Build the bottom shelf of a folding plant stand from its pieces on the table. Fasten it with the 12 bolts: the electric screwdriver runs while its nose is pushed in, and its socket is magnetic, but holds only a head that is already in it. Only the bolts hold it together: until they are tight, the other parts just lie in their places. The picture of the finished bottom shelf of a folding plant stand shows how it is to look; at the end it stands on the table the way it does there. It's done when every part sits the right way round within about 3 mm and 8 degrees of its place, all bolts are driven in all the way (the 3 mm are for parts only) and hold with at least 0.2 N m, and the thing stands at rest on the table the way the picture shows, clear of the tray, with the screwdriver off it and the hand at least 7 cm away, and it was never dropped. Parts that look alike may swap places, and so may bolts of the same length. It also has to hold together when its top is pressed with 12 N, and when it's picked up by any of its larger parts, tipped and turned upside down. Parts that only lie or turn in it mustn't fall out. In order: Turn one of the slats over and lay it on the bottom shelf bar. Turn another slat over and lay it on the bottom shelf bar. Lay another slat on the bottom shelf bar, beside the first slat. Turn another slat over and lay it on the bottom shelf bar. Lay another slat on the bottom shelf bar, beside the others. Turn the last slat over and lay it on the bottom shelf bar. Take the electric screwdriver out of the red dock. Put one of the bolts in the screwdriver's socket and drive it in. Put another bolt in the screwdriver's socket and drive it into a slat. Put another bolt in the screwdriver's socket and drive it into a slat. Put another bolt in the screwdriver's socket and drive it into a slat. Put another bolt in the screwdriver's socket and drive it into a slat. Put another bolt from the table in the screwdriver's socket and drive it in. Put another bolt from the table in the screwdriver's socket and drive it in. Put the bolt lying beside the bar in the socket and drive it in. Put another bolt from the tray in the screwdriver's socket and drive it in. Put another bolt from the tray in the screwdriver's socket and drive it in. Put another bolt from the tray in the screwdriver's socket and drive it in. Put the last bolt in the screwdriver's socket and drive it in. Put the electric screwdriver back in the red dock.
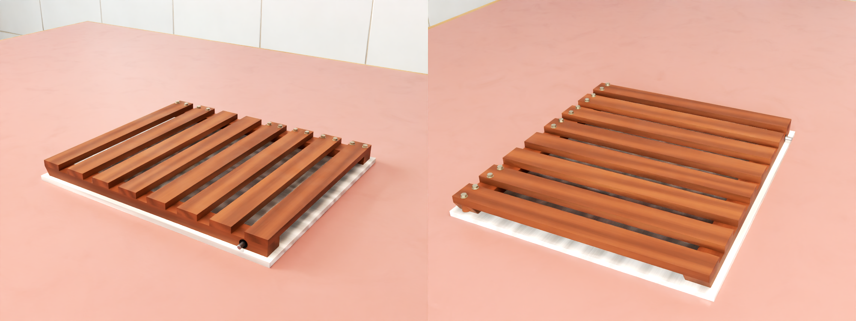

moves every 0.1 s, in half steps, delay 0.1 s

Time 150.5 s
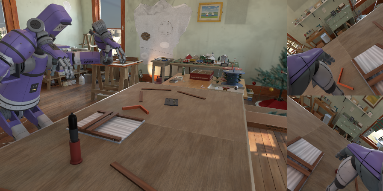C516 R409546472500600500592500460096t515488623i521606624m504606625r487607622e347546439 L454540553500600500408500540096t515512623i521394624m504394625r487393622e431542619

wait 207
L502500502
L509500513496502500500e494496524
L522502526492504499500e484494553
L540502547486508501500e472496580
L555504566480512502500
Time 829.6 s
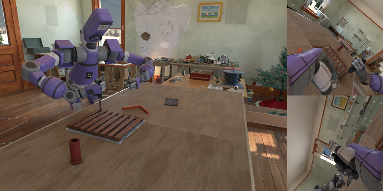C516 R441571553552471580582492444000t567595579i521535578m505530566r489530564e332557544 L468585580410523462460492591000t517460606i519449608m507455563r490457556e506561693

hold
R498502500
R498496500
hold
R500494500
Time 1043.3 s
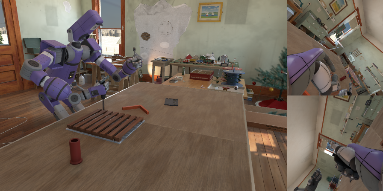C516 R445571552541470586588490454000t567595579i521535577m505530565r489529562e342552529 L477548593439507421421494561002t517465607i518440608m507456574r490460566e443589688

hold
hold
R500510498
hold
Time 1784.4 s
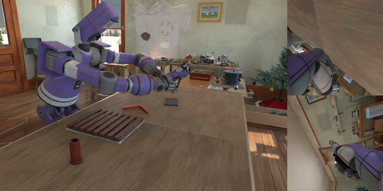C516 R561536545537426557591516461000t567595579i521534577m506529563r489527558e454561502 L555582559597524509505447585001t518465606i518441608m507456566r490458558e491550645

Lm500500506r500500505
R500494498 L488496497
R500488494 L474494496r500500502
R501480488 L460490497m499500501
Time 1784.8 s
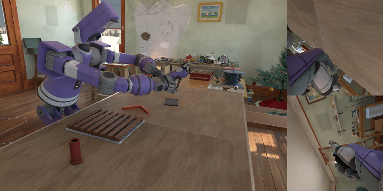C516 R561535545537427557591516461000t567595579i521534577m506529563r489527558e454561501 L554582559597524509505447585002t518466607i518440608m507456573r490460565e491550645

R503472482 L450488498t500499500i500501500
R504466478e501478482 L448488500496496504500t500499499m500500501
R502462476 L454490504489490511500t500496498i501504498m500500499r500500498
R502464478 L477494514485484517500t500495497i501505497m500500497r500500497
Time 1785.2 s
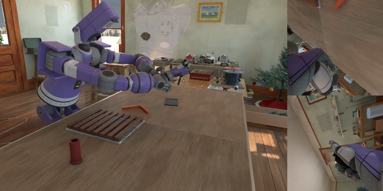C516 R562530541537426557591516461000t567595579i521534577m506529563r489527558e454558499 L544579559596525510505448585002t518465606i518440608m506456574r490460566e490550646

R500462478 L500496524482482521500t500495498i501505498r500500497
R492466475496500500500 L510498531480480523500m500500497r500500497
R478474476494498500500 L512500529478480522500m500500497r500500497
R461494481492496497500e476500446 L510502529478480522500t499504502i499497502m500501503r500500503
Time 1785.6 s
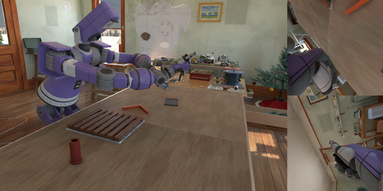C516 R562523537537427557591516461000t567595579i521534577m506529563r489527558e453555494 L542579563591538517501458591000t518460604i519445605m506456571r490460563e489549649

R449512490488496497500 L510500529478480524500
R444522498488496497500 L512500529478480522500t500504502i499497502m500500505
R442528498488494497500 L514500531478478522500e488486519
R442528498486494495500 L512500531478480522500
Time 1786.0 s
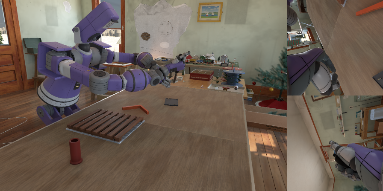C516 R553523534535430563592512462000t567595579i521534577m506529563r489527558e447557482 L544580569580556522493473596000t517463606i519443607m506457573r490460565e486548653

R442524496486494495500 L512498531478480522500
R442526498488494497500e463504457 L512500531478480524500
R442526500488494497500 L514500531478480522500
R442526500486494495500 L514500531478480522500
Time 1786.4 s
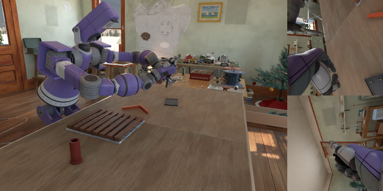C516 R540529533531435570593507465000t567595579i521534577m506529563r489527558e439560472 L546580576565572523481487597000t518464606i518442608m506457574r490460566e484545657

R442528500486492495500 L512500531478480522500
R444526498488494497500 L510502531480480523500
R442528496488494497500e461498465 L511502533480478523500
R442526498488494495500 L512500531478478522500
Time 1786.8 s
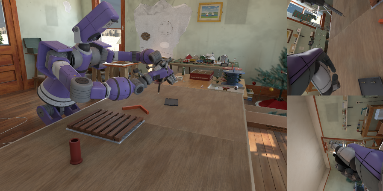C516 R528535533527441576595502468000t567595579i521534577m506529563r489527558e430561465 L548581582549585518468498595000t518464606i518442608m506457574r490460566e481544661

R444526498486494495500 L514500531478480522500
R444528498486494497500 L514502531478480524500
R444528498488494497500 L512504531478480522500
R442526498488492495500 L510506531478478520500
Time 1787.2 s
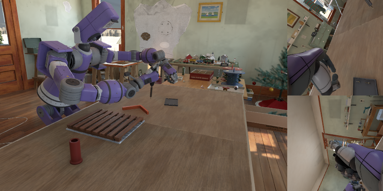C516 R514542533522449583596496472000t567595579i521534577m506529563r489527558e422561458 L550582590528595509451507587000t518464606i518442608m506457574r490460566e479544663

R442524496486492495500e462486475 L508506531480476521500
R442526496486494497500 L508506531483474517500
R442526498488494497500 L506508529485470513500
R444528498488494497500 L502510524489466511500
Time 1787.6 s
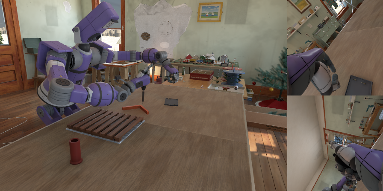C516 R503548532518455587597492476000t567595579i521534577m506529563r489527558e413560453 L551583595515599499437510577000t518464606i518442608m506457574r490460566e476544666

R448526498488494495500 L498510520493464508500
R456526499490496497500 L499514516496464504500
R466526499492496497500 L499516516498462500500
R480526500494496498500e492494497 L497514514500464500500
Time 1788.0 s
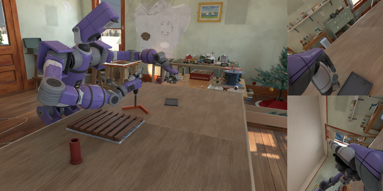C516 R490555531514462592597488480000t567595579i521534577m506529563r489527558e404560450 L551586600509599494417510555000t518464606i518442608m506457574r490460566e473543668

R488528499 L497512512500464500500
R494528500 L497512512500462500500
R498530500 L495514512500462500500
R500522502498500500500 L495514512500464500500
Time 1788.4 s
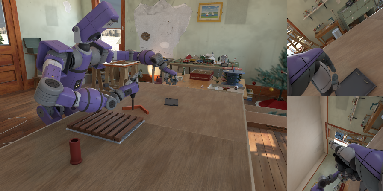C516 R487561531512464593597487482000t567595579i521534577m506529563r489527558e403560450 L551589603510599496405510530000t518464606i518442608m506457574r490460566e472543669

R500516502 L495514512502462500500
R500506502 L495514512502462500500
L495514512500464500500
L495514514500462500500
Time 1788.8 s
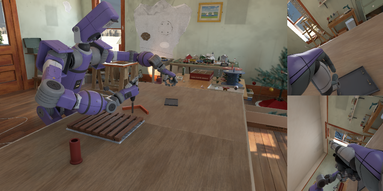C516 R486565532512464593597487482000t567595579i521534577m506529563r489527558e403562450 L550592606511599500401511503000t518464606i518442608m506457574r490460566e474545667

L495514514500462500500e515506485
L495514512500462500500
L497514510502464500500
L497516512502464500500
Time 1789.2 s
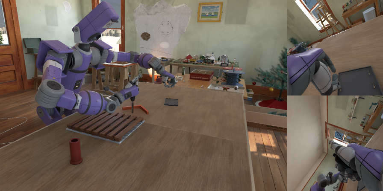C516 R487565532512464593597487482000t567595579i521534577m506529563r489527558e404562450 L549595609510599502404511475000t518464606i518442608m506457574r490460566e477547665

L497516512500462500500
R500500500 L497514514500462500500
L497514514502464500500
L497514512502462500500
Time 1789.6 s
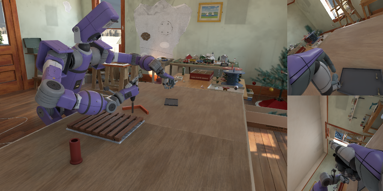C516 R487565532512464593597487482000t567595579i521534577m506529563r489527558e403562450 L548597611510599504413511452000t518464606i518442608m506457574r490460566e480550660

L497514512500462500500e518508475
L497514512500464502500
L497514512500464500500
L497516512500462500500
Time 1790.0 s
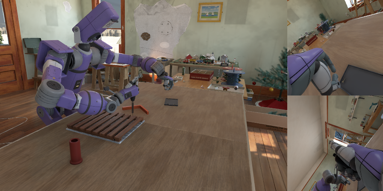C516 R487565532512464593597487482000t567595579i521534577m506529563r489527558e404562450 L547601614507599507431510428000t518464606i518442608m506457574r490460566e484552655

L497514512502462500500
L497514514502464500500
L497516514500464500500
L497526514500466500500
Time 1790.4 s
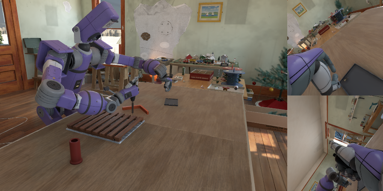C516 R487565532512464593597487482000t567595579i521534577m506529563r489527558e404562450 L547604617505599509454511412000t518464606i518442608m506457574r490460566e487556650

L497538510500472500500
L500540506500482500500
L500534500e503508490
L500522500
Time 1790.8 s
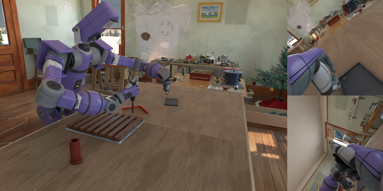C516 R487565532512464593597487482000t567595579i521534577m506529563r489527558e404562450 L546611619503599510473510404000t518464606i518442608m506457574r490460566e488560646

L500508500500500500500
hold
hold
hold
hold
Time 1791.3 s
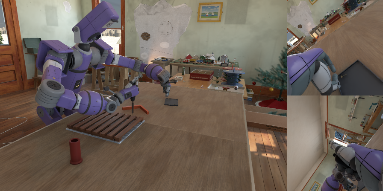C516 R487565532512464593597487482000t567595579i521534577m506529563r489527558e404562450 L546614619503599510474510404000t518464606i518442608m506457574r490460566e488560645

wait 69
L502502500
R502502502498504500500 L508508499
R504502502498506500500 L514516495
R502502502 L518520495
R500502500500498500500 L516522495
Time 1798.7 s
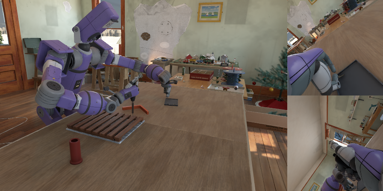C516 R487565532514465593597486480000t567595579i521534577m506529563r489527558e403563450 L547615619503599510474510404000t518464606i518442608m506457574r490460566e489561644

R500502500 L510520497
R500502500498496500500 L502514498
L498508494
R500500500500498500500 L497506490500498500500
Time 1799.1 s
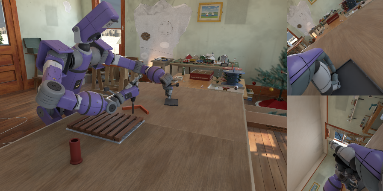C516 R487566532513465593597486482000t567595579i521534577m506529563r489527558e404563451 L550620618503599510474510404000t518464606i518442608m506457574r490460566e489562641

L497504488502494500500
L499502490500490500500
L500494496500492500500
L500486502500494500500
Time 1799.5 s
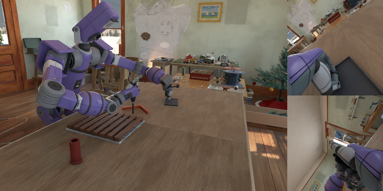C516 R487566532512465593598486482000t567595579i521534577m506529563r489527558e404563451 L550621616502599510478511403000t518464606i518442608m506457574r490460566e490564638

L494478506
L485474507
L481474507
L482480505
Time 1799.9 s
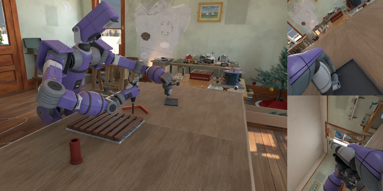C516 R487566532512465593598486482000t567595579i521534577m506529563r489527558e404563451 L549617617502599510480511403000t518464606i518442608m506457574r490460566e490562640

L488488503
hold
hold
hold
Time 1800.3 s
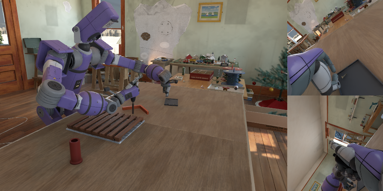C516 R487566532512465593597486482000t567595579i521534577m506529563r489527558e404563451 L546614617502599510480511403000t518464606i518442608m506457574r490460566e489561642

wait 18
R500498500
R498496500
R498496500500498500500
R498498498498496500500
hold
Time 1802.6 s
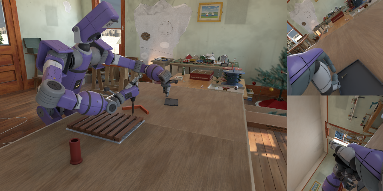C516 R487565532511464593598487483000t567595579i521534577m506529563r489527558e404562450 L546614617502599510480511403000t518464606i518442608m506457574r490460566e489561642

hold
R502500500500502500500
R502502502
R502502502500502500500
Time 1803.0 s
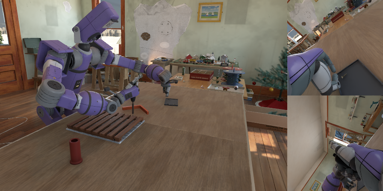C516 R487566531511465593598486483000t567595579i521534577m506529563r489527558e404562450 L546614617502599510480511403000t518464606i518442608m506457574r490460566e489561642

R500500500500504500500
R500500500
hold
hold
